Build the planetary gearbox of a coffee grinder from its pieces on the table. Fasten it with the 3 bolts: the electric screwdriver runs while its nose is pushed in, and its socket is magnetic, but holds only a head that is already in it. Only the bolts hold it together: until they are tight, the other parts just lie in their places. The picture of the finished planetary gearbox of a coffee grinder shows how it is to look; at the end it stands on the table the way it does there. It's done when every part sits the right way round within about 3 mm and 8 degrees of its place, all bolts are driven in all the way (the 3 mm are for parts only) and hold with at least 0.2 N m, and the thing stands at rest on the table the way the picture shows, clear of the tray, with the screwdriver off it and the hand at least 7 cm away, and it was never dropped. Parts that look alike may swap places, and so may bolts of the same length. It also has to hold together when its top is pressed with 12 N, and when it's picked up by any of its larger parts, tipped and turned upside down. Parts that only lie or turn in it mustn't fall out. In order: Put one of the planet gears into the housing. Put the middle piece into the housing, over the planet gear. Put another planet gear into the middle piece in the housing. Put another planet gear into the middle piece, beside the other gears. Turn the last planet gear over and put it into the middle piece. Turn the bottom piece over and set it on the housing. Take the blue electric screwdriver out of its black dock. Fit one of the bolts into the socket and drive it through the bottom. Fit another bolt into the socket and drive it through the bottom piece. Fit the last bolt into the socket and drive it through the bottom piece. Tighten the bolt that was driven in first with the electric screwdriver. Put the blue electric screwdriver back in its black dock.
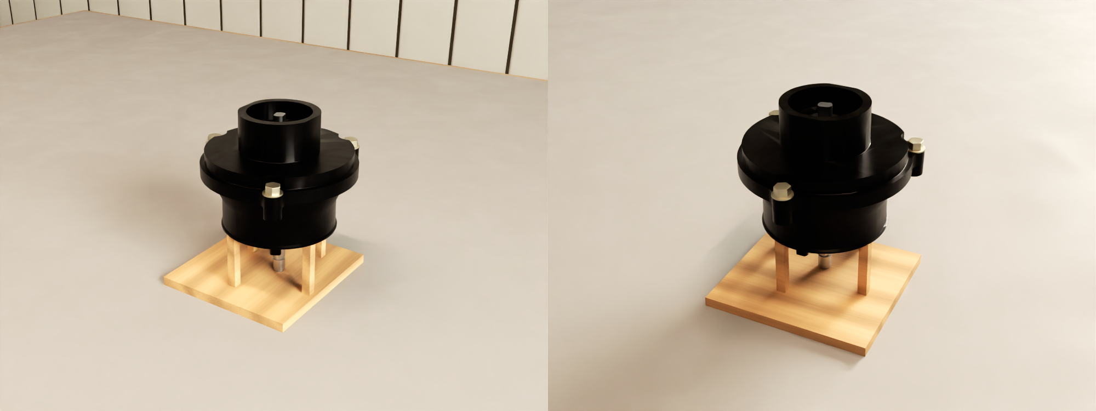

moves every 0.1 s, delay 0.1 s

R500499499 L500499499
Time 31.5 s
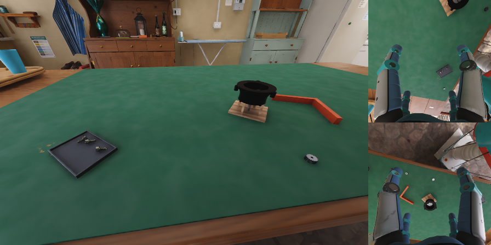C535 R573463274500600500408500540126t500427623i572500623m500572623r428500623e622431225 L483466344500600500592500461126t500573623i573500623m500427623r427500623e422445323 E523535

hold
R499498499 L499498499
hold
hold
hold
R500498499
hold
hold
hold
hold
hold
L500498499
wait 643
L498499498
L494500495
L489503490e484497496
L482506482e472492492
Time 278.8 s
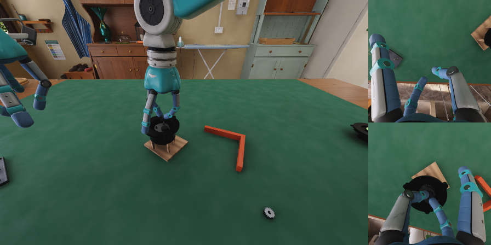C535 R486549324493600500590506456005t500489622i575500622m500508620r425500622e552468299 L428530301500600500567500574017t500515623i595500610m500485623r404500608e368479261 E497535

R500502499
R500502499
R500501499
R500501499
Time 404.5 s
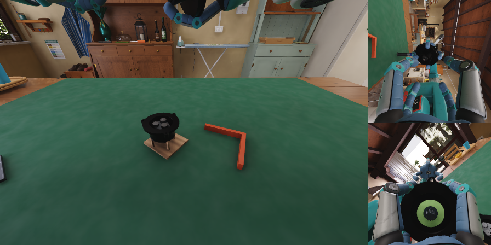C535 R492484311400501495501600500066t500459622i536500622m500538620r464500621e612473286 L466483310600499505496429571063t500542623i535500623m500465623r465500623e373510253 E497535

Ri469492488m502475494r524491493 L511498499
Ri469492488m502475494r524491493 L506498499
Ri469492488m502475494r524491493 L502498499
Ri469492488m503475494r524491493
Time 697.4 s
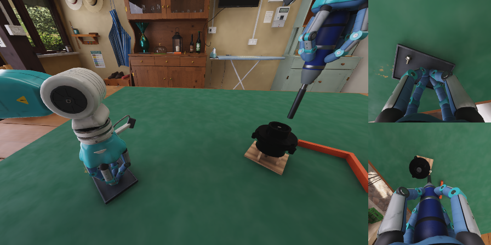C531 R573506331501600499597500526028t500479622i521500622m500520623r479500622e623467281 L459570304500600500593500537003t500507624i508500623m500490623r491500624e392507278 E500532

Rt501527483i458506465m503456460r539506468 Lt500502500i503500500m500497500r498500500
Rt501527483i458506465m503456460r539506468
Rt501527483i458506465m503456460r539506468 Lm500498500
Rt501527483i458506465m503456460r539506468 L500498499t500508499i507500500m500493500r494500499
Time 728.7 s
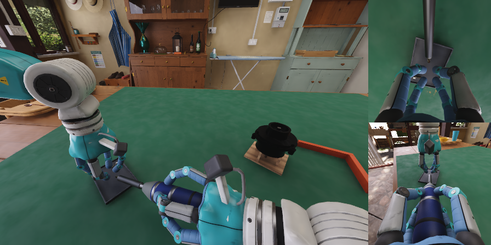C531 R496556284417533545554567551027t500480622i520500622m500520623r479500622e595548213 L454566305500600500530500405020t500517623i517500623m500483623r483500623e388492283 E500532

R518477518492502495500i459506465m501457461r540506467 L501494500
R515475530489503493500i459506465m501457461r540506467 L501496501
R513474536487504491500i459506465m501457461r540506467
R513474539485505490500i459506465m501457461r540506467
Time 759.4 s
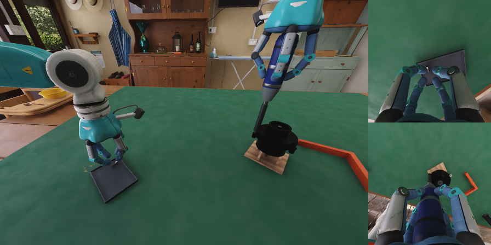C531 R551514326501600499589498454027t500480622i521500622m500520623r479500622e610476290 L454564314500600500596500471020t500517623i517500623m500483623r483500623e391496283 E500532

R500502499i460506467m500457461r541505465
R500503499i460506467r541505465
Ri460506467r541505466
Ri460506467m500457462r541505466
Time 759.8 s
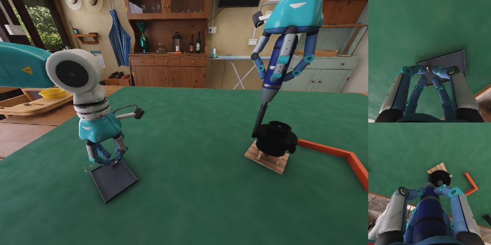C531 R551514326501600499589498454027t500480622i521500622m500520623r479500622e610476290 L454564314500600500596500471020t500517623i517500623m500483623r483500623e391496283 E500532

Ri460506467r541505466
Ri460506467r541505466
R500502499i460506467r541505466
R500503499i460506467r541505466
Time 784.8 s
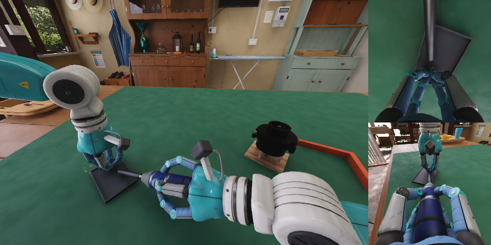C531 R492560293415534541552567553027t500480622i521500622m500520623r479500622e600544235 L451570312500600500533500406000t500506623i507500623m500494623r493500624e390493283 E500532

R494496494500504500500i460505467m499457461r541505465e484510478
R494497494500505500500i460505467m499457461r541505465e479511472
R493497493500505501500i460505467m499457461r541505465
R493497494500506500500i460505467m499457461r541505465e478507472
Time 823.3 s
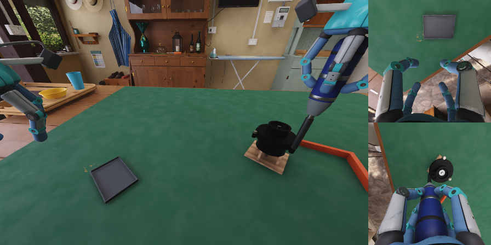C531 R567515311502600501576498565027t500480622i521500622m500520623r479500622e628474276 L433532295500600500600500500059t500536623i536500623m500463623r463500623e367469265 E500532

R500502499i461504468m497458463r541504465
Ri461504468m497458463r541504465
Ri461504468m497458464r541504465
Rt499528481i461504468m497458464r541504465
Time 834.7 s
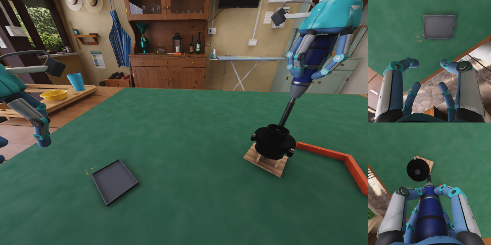C532 R571514330501600500594499534027t500480622i521500622m500520623r479500622e620470279 L431534293500600500600500500059t500536623i536500623m500463623r463500623e366471263 E500532

R499501499i460504467m497457461r541504466
R499501499i460504467m497456460r541504465
R499500499t499528482i460504467m497457461r541504466
R500497499i460504467m497457462r541504466
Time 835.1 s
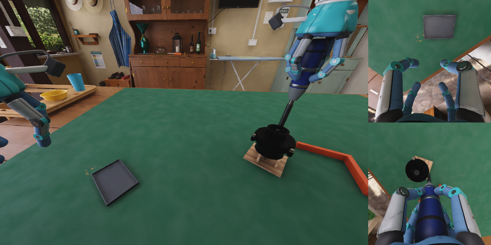C532 R570515330503600500594497533027t500480622i521500622m500520623r479500622e620471279 L431534293500600500600500500059t500536623i536500623m500463623r463500623e366471263 E500532

Ri460504467m497457462r541504466
Ri460504467m497456460r541504466
Rt499528482i460504467m498456460r541504466
Ri460504467m497457460r541504466
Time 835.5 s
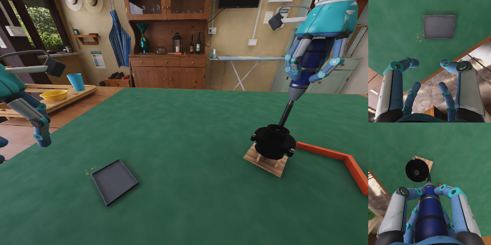C532 R570515330503600500594498533027t500480622i521500622m500520623r479500622e620471279 L431534293500600500600500500059t500536623i536500623m500463623r463500623e366471263 E500532

R500497499i460504467m497457461r541504466
Ri460504467m497457461r541504466
R500498499i460504467m497457461r541504466
R500500499i460504467m497456460r541504466
R500502499t499528482i460504467m497457461r541504466
R500503498t499528482i460504467m497457462r541504466
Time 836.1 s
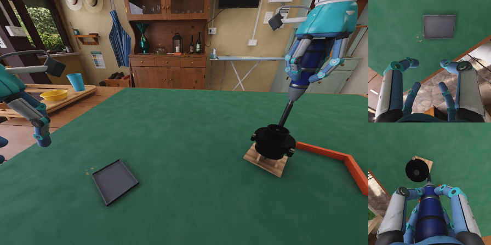C532 R570516330503600500594498533027t500480622i521500622m500520623r479500622e620471279 L431534293500600500600500500059t500536623i536500623m500463623r463500623e366471263 E500532

Rt499528482i460504467m497457462r541504466
R500502499t499528482i460504467m497457462r541504466
Rt499528482i460504467m497457461r541504466
R500501499t499528482i460504467m497457461r541504466
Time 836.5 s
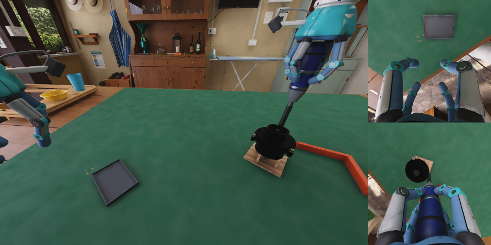C532 R570517330503600500594497533027t500480622i521500622m500520623r479500622e620472279 L431534293500600500600500500059t500536623i536500623m500463623r463500623e366471263 E500532

R500502499t499528482i460504467m497457461r541504466
Ri460504467m497457461r541504466
R500502499t499528482i460504467m497457462r541504466
Rt499528482i460504467m497457462r541504467
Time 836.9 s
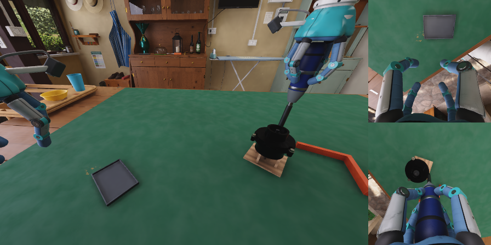C532 R570517330503600501594497533027t500480622i521500622m500520623r479500622e620472279 L431534293500600500600500500059t500536623i536500623m500463623r463500623e366471263 E500532

R500502499t499528482i460504467m497457462r541504467
R500502499t499528482i460504467m497457461r541504466
Rt499528482i460504467m497457462r541504466
R500503499t499528482i460504467m497457462r541504466
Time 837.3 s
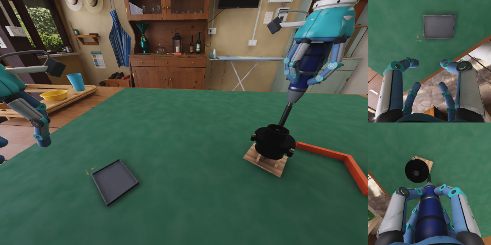C532 R570517330503600501594497533027t500480622i521500622m500520623r479500622e620472279 L431534293500600500600500500059t500536623i536500623m500463623r463500623e366471263 E500532

Rt499528482i460504467m497457462r541504467
Rt499528482i460504467m497457462r541504467
Rt499528482i460504467m497457462r541504466
Rt499528482i460504467m497457462r541504467
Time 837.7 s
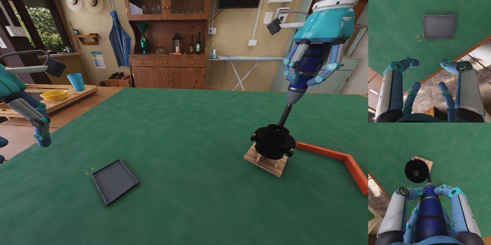C532 R570518330503600501594497533027t500480622i521500622m500520623r479500622e620472279 L431534293500600500600500500059t500536623i536500623m500463623r463500623e366471264 E500532

R500502499t499528482i460504467m497457462r541504468
Rt499528482i460504467m497457462r541503466
R501503499t499528482i460504467m497457462r541503466
Rt499528482i460504467m497457462r541503466
Rt499528482i460504467m497457462r541503466
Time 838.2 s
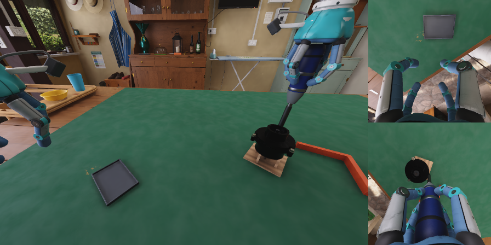C532 R570518330503600501594497533027t500480622i521500622m500520623r479500622e620472279 L431534293500600500600500500059t500536623i536500623m500463623r463500623e366471264 E500532

Rt499528482i460504467m497457461r541503466
Rt499528482i460504467m497457461r541503466
Rt499528482i460504467m497457462r541503466
Rt499528482i460504467m497457462r541503466
Rt499528482i460504467m497457462r541503466
Ri460504466m497457461r541504466
Ri460504466m497457461r541504466
Rt499528482i460504467m497457462r541504467
Rt499528482i460504467m497457462r541504467
Rt499528482i460504467m497457462r541503466
Rt499528482i460504467m497457461r541503466
Rt499528482i460504467m497457461r541503466
Ri460504466m497457461r541504466
Rt499528482i460504467m497457462r541504467
Rt499528482i460504467m497457462r541504467
Ri460504466m497457461r541503466
Rt499528482i460504467m497457461r541503466
Ri460504466m497457461r541503466
Rt499528482i460504467m497457462r541504467
Rt499528482i460504467m497457462r541504467
Ri460504466m497457461r541503466
Rt499528482i460504467m497457461r541503466
Ri460504466m497457461r541503466
Rt499528482i460504467m497457462r541504467
Rt499528482i460504467m497457462r541504467
Ri460504466m497457461r541503466
Rt499528482i460504467m498457461r541503466
Ri460504466m497457461r541503466
Rt499528482i460504467m497457462r541504467
Rt499528482i460504467m497457462r541504467
Ri460504466m498457461r541503466
Rt499528482i460504467m498457461r541503466
Ri460504466m498457461r541503466
Rt499528482i460504467m497457462r541504467
Rt499528482i460504467m498457462r541504467
Ri460504466m498457461r541503466
Ri460504466m498457461r541503466
Ri460504466m498457461r541503466
Rt499528482i460504467m498457462r541504467
Rt499528482i460504467m498457462r541504467
Ri460504466m498457461r541503466
Ri460504466m498457461r541503466
Ri460504466m498457461r541503466
Rt499528482i460504467m498457462r541504467
Rt499528482i460503467m498457462r541504467
Ri460503466m498457461r541503466
Rt499528482i460503467m498457461r541503467
Ri460503466m498457461r541503466
Ri460503466m498457461r541503466
Rt499528482i460503467m498457462r541503467
Rt499528482i460503467m498457462r541504467
Ri460503466m498457461r541503466
Rt499528482i460503467m498457461r541503467
R500501500i460503466m498457461r541503466
R500498500i460503466m498457461r541503466
R500494499t499528482i460503467m498457461r541503467
R501490499i460503467m498457461r541503467
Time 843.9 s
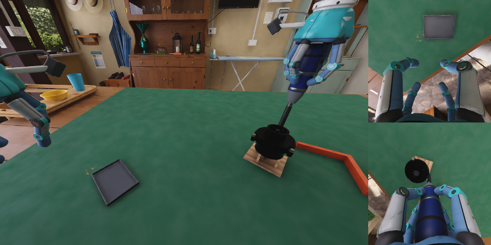C532 R570517330503600500594497533027t500480622i521500622m500520623r479500622e620472279 L431534293500600500600500500059t500536623i536500623m500463623r463500623e366471264 E500532

R501485499i460503466m498456459r541503466
R501480498i460503466m498456458r542503465
R506481494i460503466m498457460r542503465
R515484490i460503466m498457461r542503465 L500499499
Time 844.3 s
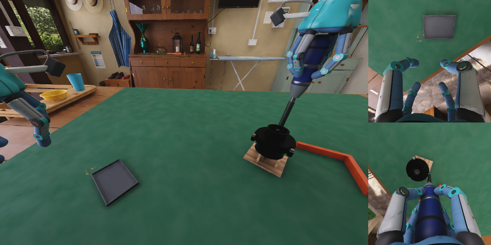C532 R571513329502600500594498533027t500480622i521500622m500520623r479500622e620470279 L431534293500600500600500500059t500536623i536500623m500463623r463500623e366471263 E500532

R526489486i460503466m498457460r542503465
R535493481i460503466m498456459r542503465
R540494478i460503466m498456459r542503465
R543496476i460503466m498457460r542503465
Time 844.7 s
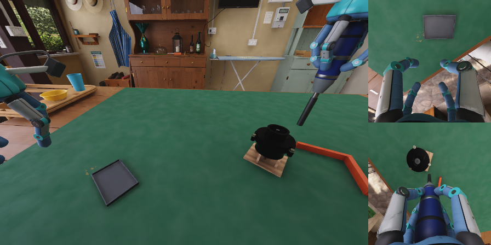C532 R581509324503600500594498533027t500480622i521500622m500520623r479500622e628467271 L431534293500600500600500500059t500536623i536500623m500463623r463500623e366471263 E500532

R544497476i460503466m498457460r542503465
R543497477i460503466m498457460r542503465
R542497477i460503466m498456459r542503465
R541498475i460503466m498456459r542503465
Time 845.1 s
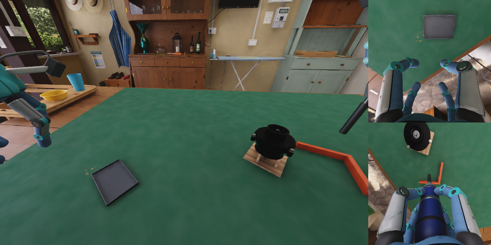C532 R600508314502600500594498533027t500480622i521500622m500520623r479500622e639463254 L431534293500600500600500500059t500536623i536500623m500463623r463500623e366471263 E500532

R542497474i460503466m498457459r542503465
R542496475i460503466m498457460r542503465
R542496476i460503466m498457460r542503465
R543496477i460503466m498456459r542503465
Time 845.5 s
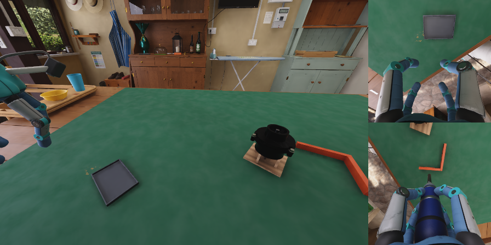C532 R619509303502600500594498533027t500480622i521500622m500520623r479500622e645455236 L431534293500600500600500500059t500536623i536500623m500463623r463500623e366471263 E500532

R542496478i460503466m498456459r542503465
R541496478i460503466m498457459r542503465
R542496478i460503466m498457460r542503465
R542496477i460503467m498457460r542503465
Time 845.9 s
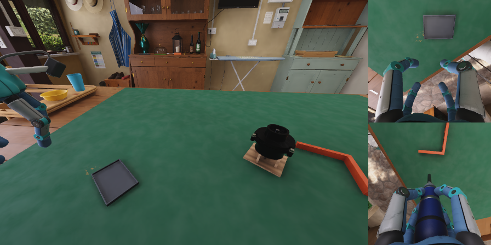C532 R638508293502600500594498533027t500480622i521500622m500520623r479500622e644446222 L431534293500600500600500500059t500536623i536500623m500463623r463500623e366471263 E500532

R543496476i460503466m498456459r542503465
R543495476i460503466m498456459r542503465
R542495476i460503466m498457459r542503465
R540496476499499500500i460503466m498457460r542503465
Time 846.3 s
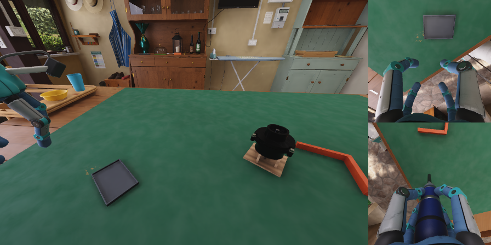C532 R657507283502600500594498533027t500480622i521500622m500520623r479500622e641439214 L431534293500600500600500500059t500536623i536500623m500463623r463500623e366471263 E500532

R540496477i460503466m498457459r542503465
R542497478i460503466m498456459r542503465
R538498480i460503466m498456459r542503465
R530500483i460503466m498457459r542503465
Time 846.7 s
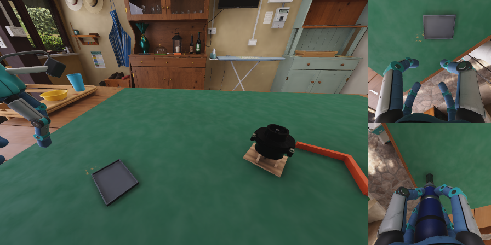C532 R675507273502600500594499534027t500480622i521500622m500520623r479500622e640437212 L431534293500600500600500500059t500536623i536500623m500463623r463500623e366471263 E500532

R519501488i460503467m498457460r542503465
R509502493i460503467m498457460r542503465
Ri460503466m498456459r542503465
R500498499i460503466m498456459r542503465
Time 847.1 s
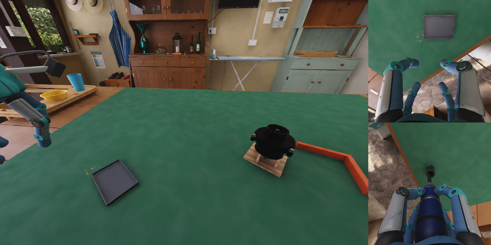C532 R684509268502600500594499534027t500480622i521500622m500520623r479500622e641438212 L431534293500600500600500500059t500536623i536500623m500463623r463500623e366471263 E500532

Ri460503466m498456459r542503465
Ri460503467m498457460r542503465
Ri460503467m498457460r542503465
Ri460503466m498456459r542503465
Ri460503466m498456459r542503465
Ri460503466m498456459r542503465
Ri460503467m498457460r542503465
Ri460503467m498457460r542503465
Ri460503466m498456459r542503465
Ri460503466m498456459r542503465
Ri460503466m498456459r542503465
Ri460503467m498457460r542503465
Ri460503467m498457460r542503465
Ri460503466m498456459r542503465
Ri460503466m498456459r542503465
Ri460503466m498456459r542503465
Ri460503467m498457460r542503465
Ri460503467m498457460r542503465
Ri460503466m498456459r542503465
Ri460503466m498456459r542503465
Ri460503466m498456459r542503465
Ri460503467m498457460r542503465
Ri460503467m498457460r542503465
Ri460503466m498456459r542503465
Ri460503466m498456459r542503465
Ri460503466m498456459r542503465
Ri460503467m498457460r542503465
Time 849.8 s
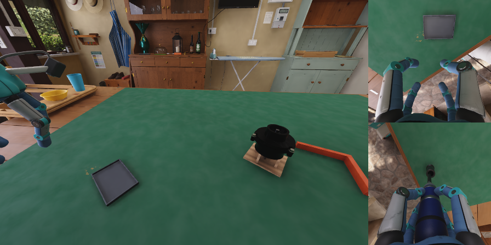C532 R685509268502600500594498534027t500480622i521500622m500520623r479500622e641438212 L431534293500600500600500500059t500536623i536500623m500463623r463500623e366471263 E500532

Ri460503467m498457460r542503465
Ri460503466m498456459r542503465
Ri460503466m498456459r542503465
Ri460503466m498456459r542503465
Ri460503467m498457460r542503465
Ri460503467m498457460r542503465
Ri460503466m498456459r542503465
Ri460503466m498456459r542503465
Ri460503466m498456459r542503465
Ri460503467m498457460r542503465
Ri460503467m498457460r542503465
Ri460503466m498456459r542503465
Ri460503466m498456459r542503465
Ri460503466m498456459r542503465
Ri460503467m498457460r542503465
Ri460503467m498457460r542503465
Ri460503466m498456459r542503465
Ri460503466m498456459r542503465
R500498500i460503467m498456460r542503465
R499500501i460503467m498457460r542503465
R498503503i460503467m498457460r542503465
R498510503501500499500i460503466m498456459r542503465
R498517502i460503466m498456459r542503465
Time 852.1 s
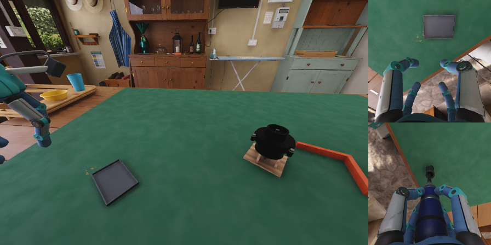C532 R684511269502600500594498534027t500480622i521500622m500520623r479500622e641439213 L431534293500600500600500500059t500536623i536500623m500463623r463500623e366471263 E500532

R499522500i460503467m498456460r542503465
R500525499i460503467m498457460r542503465
R500525499i460503467m498457460r542503465
R499523500i460503466m498456459r542503465
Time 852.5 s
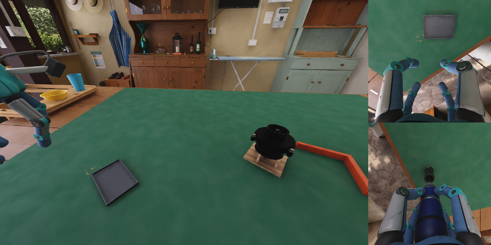C532 R684522269503600500594497534027t500480622i521500622m500520623r479500622e643442215 L431534293500600500600500500059t500536623i536500623m500463623r463500623e366471263 E500532

R499519501i460503466m498456459r542503465
R499515500i460503466m498456459r542503465
R500509500i460503467m498457460r542503465
R500504500i460503467m498457460r542503465
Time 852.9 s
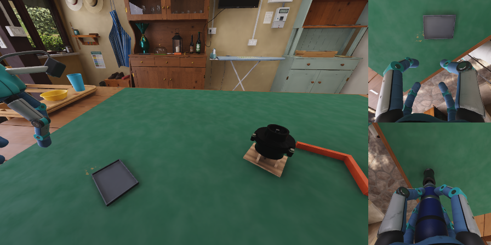C532 R684531270503600500594497534027t500480622i521500622m500520623r479500622e644446217 L431534293500600500600500500059t500536623i536500623m500463623r463500623e366471263 E500532

Ri460503466m498456459r542503465
Ri460503466m498456459r542503465
R499497500i460503466m498456459r542503465
Ri460503467m498457460r542503465
Ri460503467m498457460r542503465
R500498499i460503466m498456459r542503465
R500500499i460503466m498456459r542503465
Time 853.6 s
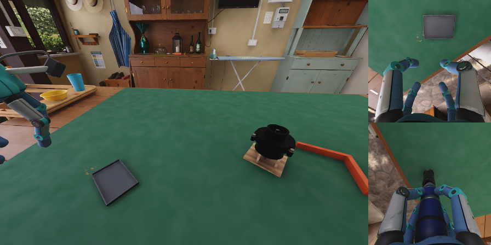C532 R684533270503600500594497534027t500480622i521500622m500520623r479500622e644446218 L431534293500600500600500500059t500536623i536500623m500463623r463500623e366471263 E500532

R500502499i460503466m498456459r542503465
R500502499i460503467m498457460r542503465
R500502499i460503467m498457460r542503465
R500502500i460503466m498456459r542503465
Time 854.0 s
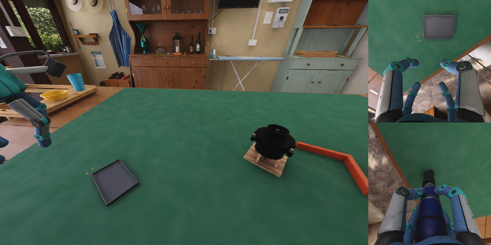C532 R684535270503600500594497534027t500480622i521500622m500520623r479500622e645447218 L431534293500600500600500500059t500536623i536500623m500463623r463500623e366471263 E500532

R499502500i460503466m498456459r542503465
R499502500i460503466m498456459r542503465
Ri460503466m498457460r542503465
R500497500i460503466m498457460r542503465
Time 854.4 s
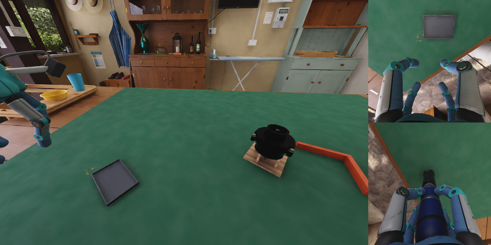C532 R684537270503600500594497534027t500480622i521500622m500520623r479500622e645448219 L431534293500600500600500500059t500536623i536500623m500463623r463500623e366471264 E500532

Ri460503466m498456459r542503465
Ri460503466m498456459r542503465
Ri460503466m498456459r542503465
Ri460503466m498456459r542503465
Ri460503466m498457459r542503465
Ri460503466m498457459r542503465
R500498501t500516493i476502487m498473484r525502487
Rt500499500i499500500m500499500r501500500
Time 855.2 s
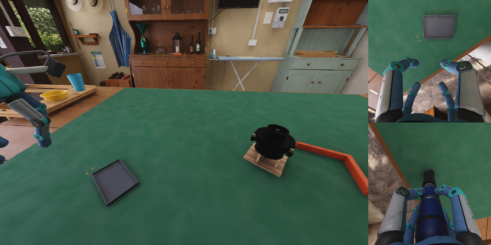C532 R684537270503600500594497534027t500480622i521500622m500520623r479500622e645448219 L431534293500600500600500500059t500536623i536500623m500463623r463500623e366471264 E500532

Rt500499500i501500500m500501500r499500500
Rt500498500i502500500m500502500r498500500
Rt500497499i502500499m500503499r497500499
Rt500492500i507500500m500509499r493500500
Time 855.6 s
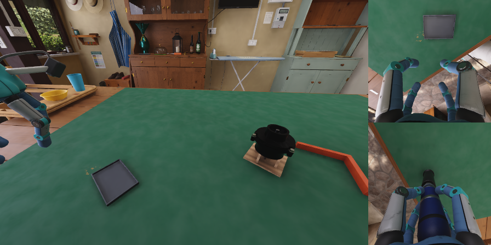C532 R684536270503600500594497534033t500477623i524500623m500523624r476500622e645448219 L431535293500600500600500500059t500536623i536500623m500463623r463500623e366471263 E500532

Rt500483500i516500500m500518499r482500500
Rt500485501m500516500r484500501
hold
Ri505500500r496500500
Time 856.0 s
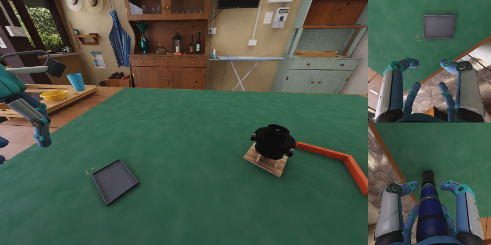C532 R684537270503600501594497534063t500461623i537500623m500538623r462500623e645448219 L431535293500600500600500500059t500536623i536500623m500463623r463500623e366471263 E500532

Rr499500500
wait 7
R500495500
R500491500
R499483499
